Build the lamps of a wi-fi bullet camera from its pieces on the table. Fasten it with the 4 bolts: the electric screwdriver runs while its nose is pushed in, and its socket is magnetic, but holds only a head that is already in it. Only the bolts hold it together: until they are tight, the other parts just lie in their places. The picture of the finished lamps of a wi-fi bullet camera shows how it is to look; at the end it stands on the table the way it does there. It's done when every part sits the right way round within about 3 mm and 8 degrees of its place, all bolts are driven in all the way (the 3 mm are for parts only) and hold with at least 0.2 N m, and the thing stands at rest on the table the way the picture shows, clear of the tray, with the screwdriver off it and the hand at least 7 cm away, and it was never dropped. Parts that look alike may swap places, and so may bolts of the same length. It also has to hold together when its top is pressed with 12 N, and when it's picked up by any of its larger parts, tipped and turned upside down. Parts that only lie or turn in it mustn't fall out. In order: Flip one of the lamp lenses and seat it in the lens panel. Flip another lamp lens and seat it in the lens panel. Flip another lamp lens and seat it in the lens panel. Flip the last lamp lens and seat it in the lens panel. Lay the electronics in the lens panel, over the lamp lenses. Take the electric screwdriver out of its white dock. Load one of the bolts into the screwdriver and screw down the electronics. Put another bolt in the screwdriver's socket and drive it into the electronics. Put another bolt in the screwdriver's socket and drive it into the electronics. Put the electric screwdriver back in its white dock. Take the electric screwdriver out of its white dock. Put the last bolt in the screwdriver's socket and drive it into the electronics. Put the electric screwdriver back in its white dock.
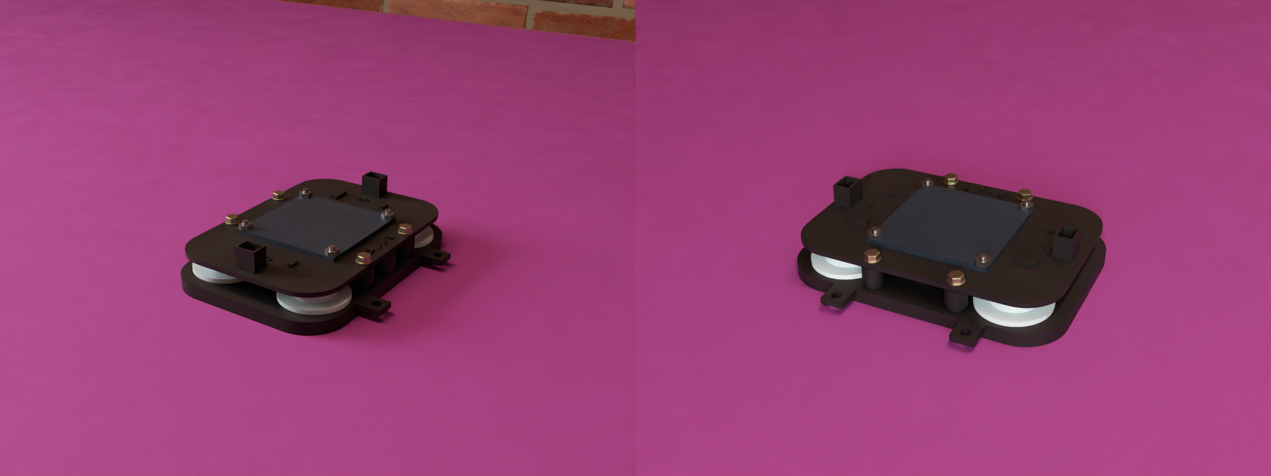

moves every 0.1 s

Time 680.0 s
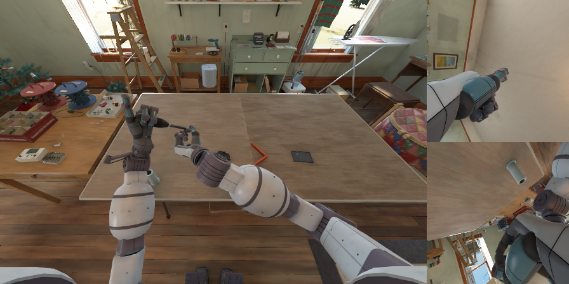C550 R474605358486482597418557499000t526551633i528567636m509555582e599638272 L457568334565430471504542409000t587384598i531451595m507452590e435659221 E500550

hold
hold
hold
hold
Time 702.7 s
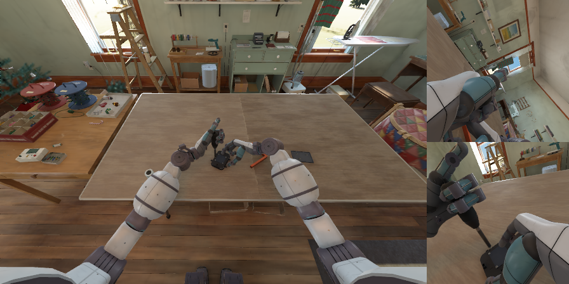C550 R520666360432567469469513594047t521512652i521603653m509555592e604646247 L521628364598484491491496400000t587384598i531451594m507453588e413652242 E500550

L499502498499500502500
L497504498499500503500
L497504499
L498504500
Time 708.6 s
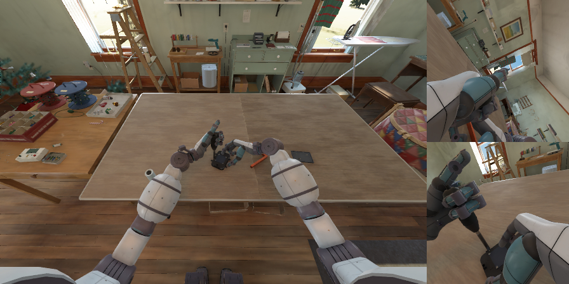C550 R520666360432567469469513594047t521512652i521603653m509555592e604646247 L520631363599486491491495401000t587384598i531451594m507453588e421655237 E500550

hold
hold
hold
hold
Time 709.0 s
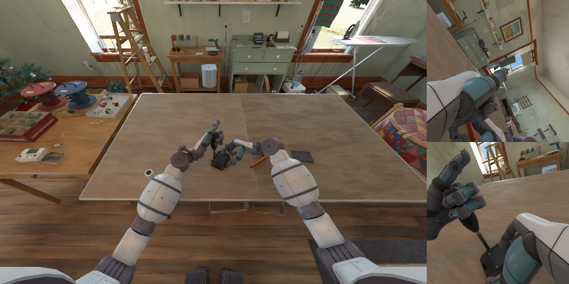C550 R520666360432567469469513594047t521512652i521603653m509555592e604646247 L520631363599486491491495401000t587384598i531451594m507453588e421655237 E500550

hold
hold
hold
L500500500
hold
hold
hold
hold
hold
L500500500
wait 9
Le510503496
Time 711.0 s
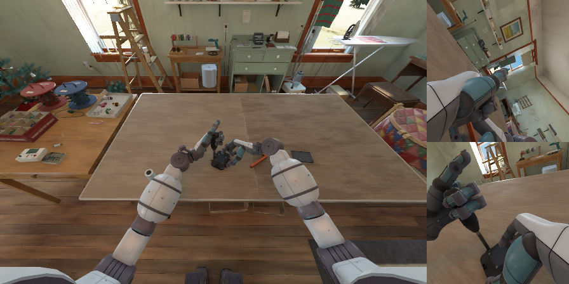C550 R520666360432567469469513594047t521512652i521603653m509555592e604646247 L520631363599486491491495401000t587384598i531451594m507453588e421655237 E500550

hold
hold
hold
hold
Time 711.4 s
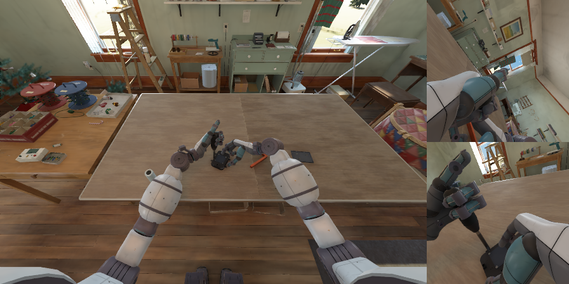C550 R520666360432567469469513594047t521512652i521603653m509555592e604646247 L520631363599486491491495401000t587384598i531451594m507453588e424656236 E500550

hold
hold
hold
hold
L500500500
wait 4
L500500500
L499500500
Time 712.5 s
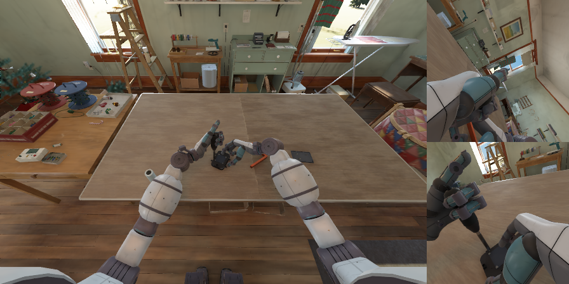C550 R520666360432567469469513594047t521512652i521603653m509555592e604646247 L520632363599486491491495401000t587384598i531451594m507453588e425656236 E500550

hold
hold
L500500499
hold
L501499499
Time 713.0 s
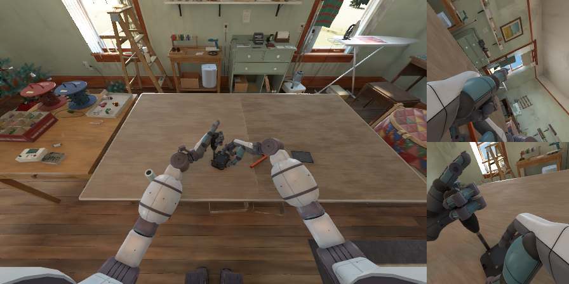C550 R520666360432567469469513594047t521512652i521603653m509555592e604646247 L520632363599486491491495401000t587384598i531452594m507453588e425656236 E500550

L501499500
L501500501
hold
L500500501
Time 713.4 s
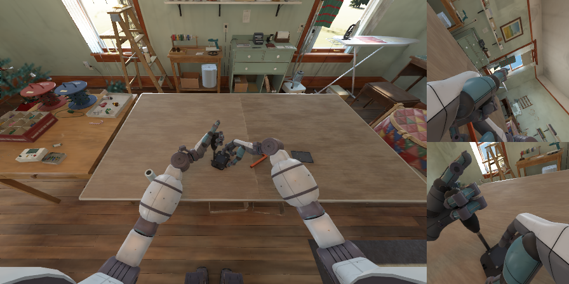C550 R520666360432567469469513594047t521512652i521603653m509555592e604646247 L521632363599486491491495401000t587384598i531452594m507453588e425656236 E500550

L499499500
L498499500
L499500499
L500500498
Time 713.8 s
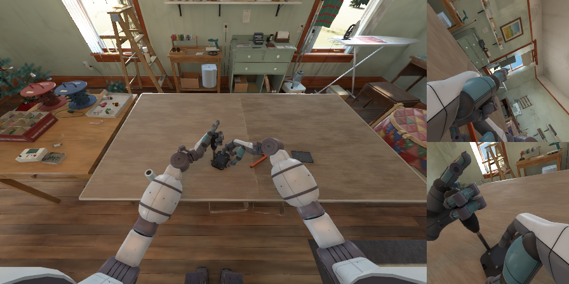C550 R520666360432567469469513594047t521512652i521603653m509555592e604646247 L520632363599486491491495401000t587384598i531452594m507453588e425656236 E500550

L501500498
hold
L501500500
L501500501
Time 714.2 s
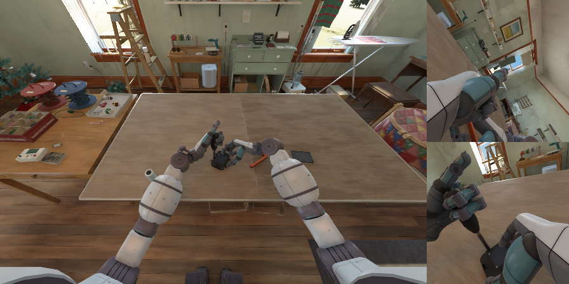C550 R520666360432567469469513594047t521512652i521603653m509555592e604646247 L520632363599486491491495401000t587384598i531452594m507453588e425656236 E500550

hold
L499499500m500499495
L499499500
L500500500
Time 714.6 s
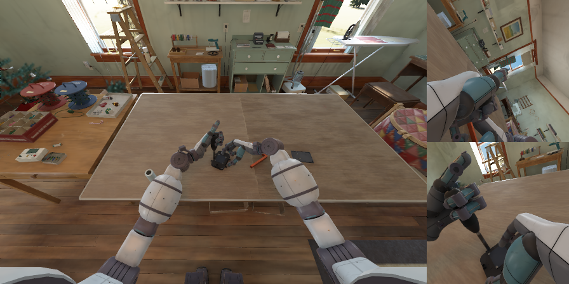C550 R520666360432567469469513594047t521512652i521603653m509555592e604646247 L520632363599486491491495401000t587384598i531452594m507454588e425656236 E500550

Li500500495
hold
hold
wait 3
Le511502497
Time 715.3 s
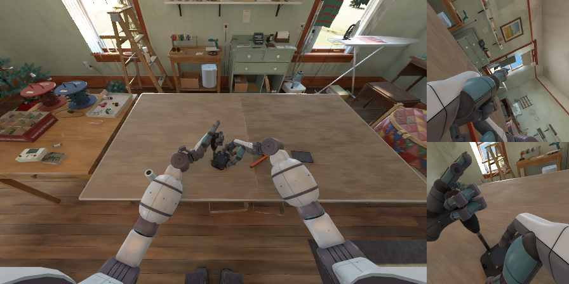C550 R520666360432567469469513594047t521512652i521603653m509555592e604646247 L520632363599486491491495401000t587384598i531452594m507454588e425656236 E500550

L500500500e508502497
L500501499e496499501
L499503500
L499504500
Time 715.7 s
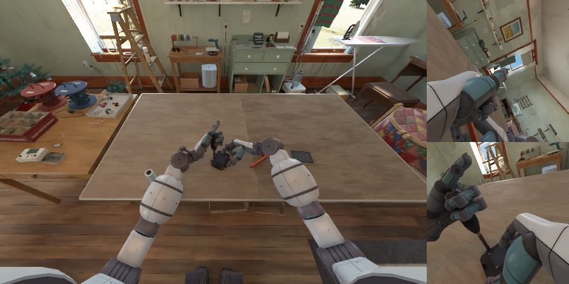C550 R520666361432567469469513594047t521512652i521603653m509555592e604646247 L520633364599487491491495401000t587384598i531452594m507454588e426656236 E500550

L500506500e496499501
L500507500e492498502
L500507500e493499501
L499508500
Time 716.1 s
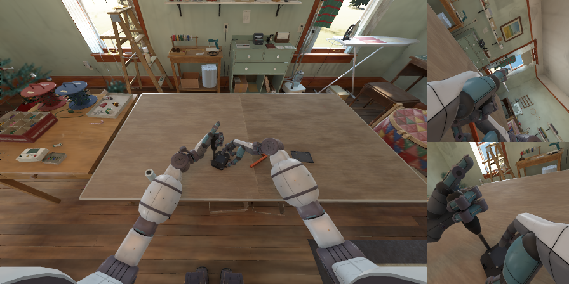C550 R520666361432567469469513594047t521512652i521603653m509555592e604646247 L521634364599488491491495401000t587384598i531452594m507454588e423656237 E500550

L499508500
L499508500
L499508501
hold
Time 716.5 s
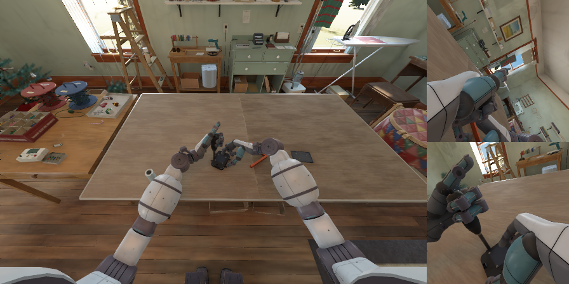C550 R520666361432567469469513594047t521512652i521603653m509555592e604646247 L521634364599489491491496401000t587384598i531452594m507454588e422655238 E500550

L499509502
hold
L499509501m500499494
L498509501
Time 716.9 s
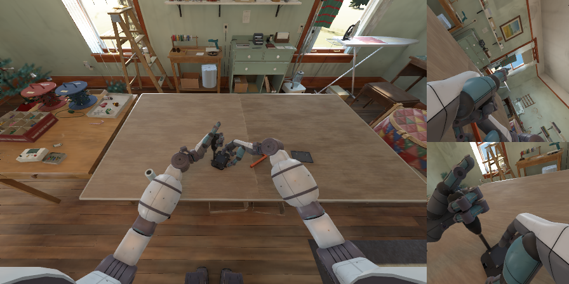C550 R520666361432567469469513594047t521512652i521603653m509555592e604646247 L521635364599490491491496401000t587384598i531452594m507454588e422655238 E500550

hold
L498509501
hold
L498509502
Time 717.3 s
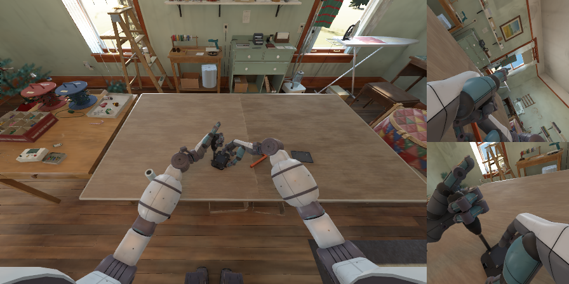C550 R520666361432567469469513594047t521512652i521603653m509555592e604646247 L521635364599490491491496400000t587384598i531452594m507454588e422655238 E500550

hold
hold
hold
hold
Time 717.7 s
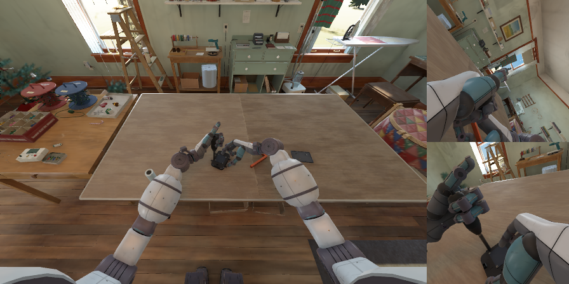C550 R520666361432567469469513594047t521512652i521603653m509555592e604646247 L521635364599490491491496401000t587384598i531452594m507454588e422655238 E500550

hold
hold
hold
hold
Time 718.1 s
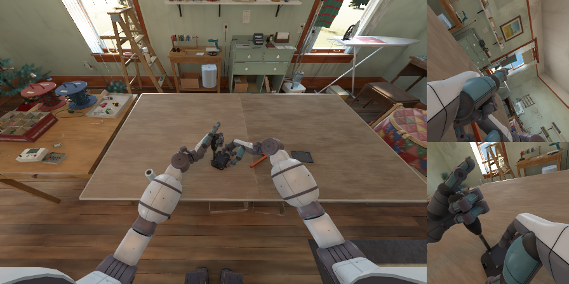C550 R520666361432567469469513594047t521512652i521603653m509555592e604646247 L521635364599490491491495401000t587384598i531452594m507454588e422655238 E500550

hold
L499508501
hold
hold
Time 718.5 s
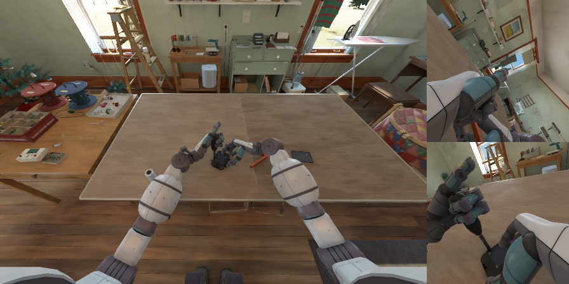C550 R520666361432567469469513594047t521512652i521603653m509555592e604646247 L521635364599490491491495401000t587384598i531452594m507454588e423655238 E500550

hold
hold
hold
hold
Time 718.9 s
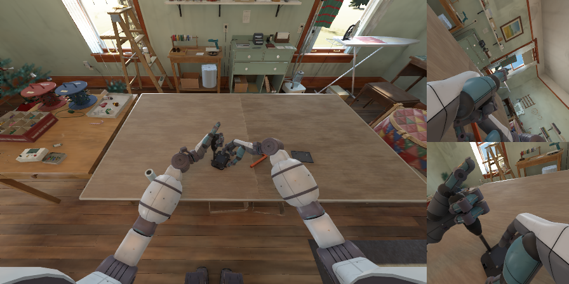C550 R520666361432567469469513594047t521512652i521603653m509555592e604646247 L521635364599489492491495400000t588384598i531452594m507454588e423655237 E500550

hold
hold
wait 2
R498503500 L499504501
R495505499 L499501501
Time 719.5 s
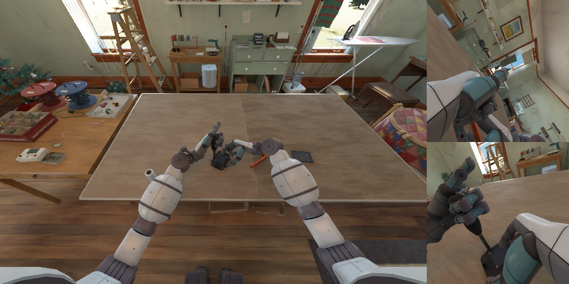C550 R520666361432567469469513594047t521512652i521603653m509555592e604646247 L521635364599489492491495401000t587384598i531452594m507454588e422655238 E500550

R490508497 L498497501
R487509496 L498495501
R489509496 L499497500
R493507498
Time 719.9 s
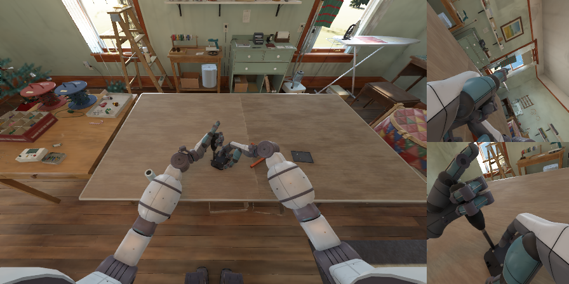C550 R516669359432567469469513594047t521512652i521603653m509555592e601647245 L520633364599487492491495401000t587384598i531452594m507454587e423655237 E500550

R497505499 Li501500495m500499495
hold
hold
hold
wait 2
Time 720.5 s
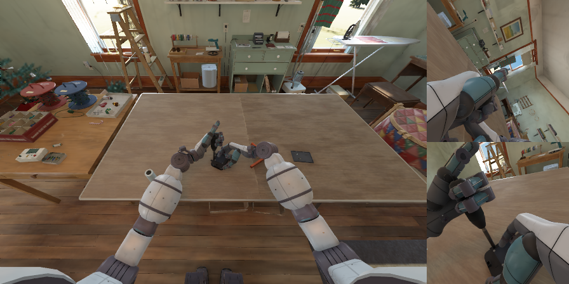C550 R515671359432567469469513594047t521512652i521603653m509555592e601647245 L520633364599486491491495401000t587384598i531452594m507454587e424656237 E500550

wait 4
R500503499
R500504499
R500505499
R500504500
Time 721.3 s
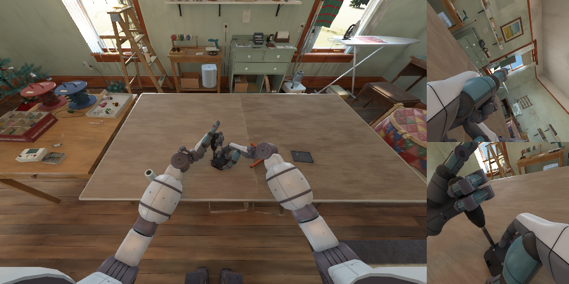C550 R515672358432567469469513594047t521512652i521603653m509555592e601648245 L520633364599486491491495401000t587384598i531452594m507454587e424656237 E500550

R500504500
R500505500
R500505499
Ri499502501
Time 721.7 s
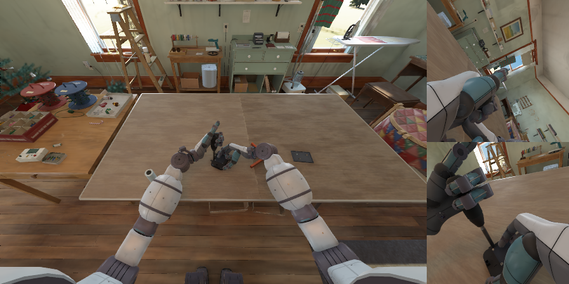C550 R515673359432567469469512594046t521512652i522602653m509555592e600648245 L520633364599486491491495401000t587384598i531452594m507454587e424656237 E500550

Li500500495
hold
hold
Ri498503500
hold
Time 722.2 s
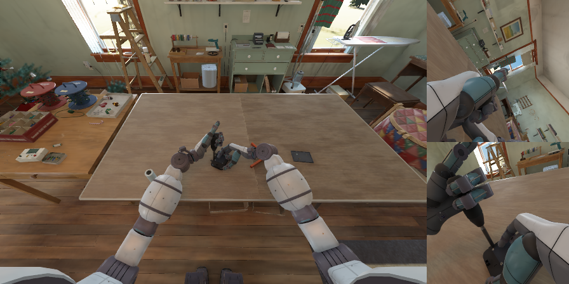C550 R515673359432567470469511595046t521512652i522602653m509555592e600648245 L520633364599486491491495401000t587384598i531452593m507454587e424656237 E500550

Ri497503500
hold
Ri497504500
hold
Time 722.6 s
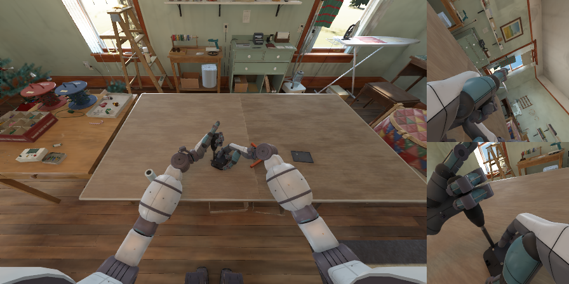C550 R515672359432567470469511595046t521512652i522602653m509555592e600648245 L520633364599486491491495401000t587384598i531452593m507454587e424656237 E500550

hold
Ri497504499e512493505
hold
Ri498505499
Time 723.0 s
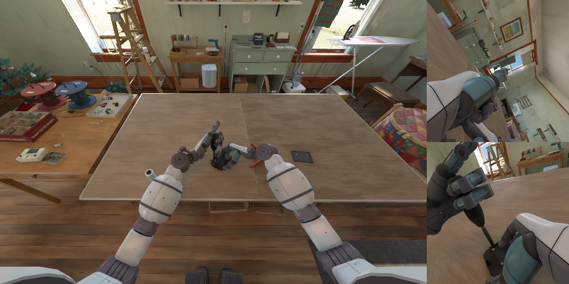C550 R515673359432567470469511594046t521512652i521602653m509555592e604646246 L520633364599486491491495401000t587384598i531452593m507454587e424656237 E500550

hold
Ri498505500
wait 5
Ri498505501
hold
Ri497505501
hold
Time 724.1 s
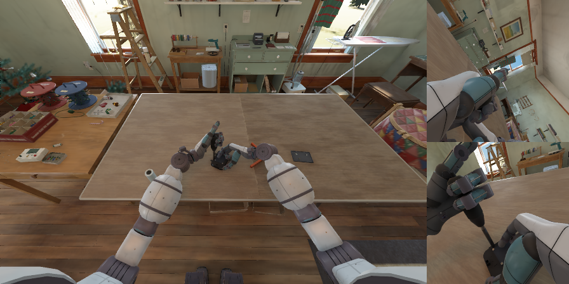C550 R515672359432567470469511595046t521512652i521602654m509555592e604646246 L520633364599486491491495401000t587384598i531452593m507454587e424656237 E500550

Ri497506500
hold
hold
Rt499500500i497506499
hold
Ri497507499
Ri498507499
hold
hold
hold
hold
hold
hold
hold
hold
hold
hold
hold
hold
hold
Ri497507500
hold
hold
hold
hold
hold
Ri497507500
hold
hold
hold
hold
hold
hold
hold
hold
Ri498507500
hold
hold
hold
hold
hold
hold
hold
hold
hold
hold
Ri497507499
hold
hold
hold
Ri497507500
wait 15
L500499500
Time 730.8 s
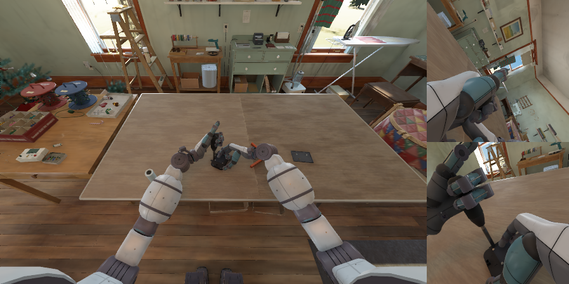C550 R515673359432566470469511594047t520512652i521603653m509555592e604646246 L520633364599486491491495401000t587384598i531452593m507454587e424656237 E500550

Ri498507500 L501498500
L501496500
L500493500
L499492500
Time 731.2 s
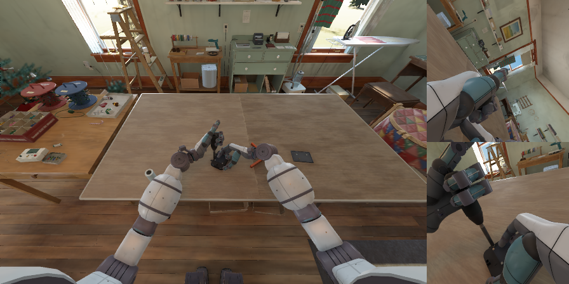C550 R515673359432566470469511594047t520512652i522603653m509555592e603646246 L520631364599486491491495401000t587384598i531452593m507454587e423656237 E500550

L500487501
L501480501
L498473500501500500500
R500504500i497507500 L493470499502500499500
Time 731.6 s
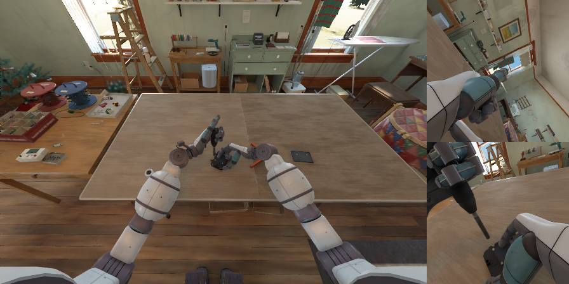C550 R515673359432566470469511594047t520512652i522603653m509555592e603646246 L520622363599486491491496401000t587384598i531452593m507454587e420654239 E500550

R500500500 L484469495503500496500
R500496501 L476470490504500493500
R503490502i498504499 L469472485506501490500
R508482503499501499500i500499499 L464471483508501488500
